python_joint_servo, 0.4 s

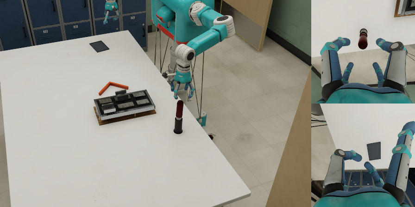R joints 80 73 -69 124 -82 87 -59, 378 -258 253, 0 0 -100, 60 -80 0, 13, tips 0 -13 111, 94 0 110, 0 13 111, -92 0 112. L joints 63 99 -73 73 -73 80 -72, 395 666 248, 4 1 -100, 50 -87 1, 80, tips 0 46 123, 46 0 123, 0 -47 123, -47 0 123. Torso joints 459. Base. Camera 1141 1816 1233, -37 -70 -61, -89 46 1
right.servo_j([1.393, 1.266, -1.202, 2.157, -1.437, 1.525, -1.025])
right.gripper.move(0.013)
right.move_thumb(0.000, -0.013, 0.111)
right.move_index(0.094, 0.000, 0.110)
right.move_middle(0.000, 0.013, 0.111)
right.move_ring(-0.092, 0.000, 0.112)
left.servo_j([1.108, 1.730, -1.272, 1.274, -1.280, 1.398, -1.257])
left.gripper.move(0.080)
left.move_thumb(0.000, 0.046, 0.123)
left.move_index(0.046, 0.000, 0.123)
left.move_middle(0.000, -0.047, 0.123)
left.move_ring(-0.047, 0.000, 0.123)
torso.move(0.459)
base.move(0.000, 0.000, 0.000)

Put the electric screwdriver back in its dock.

finish()
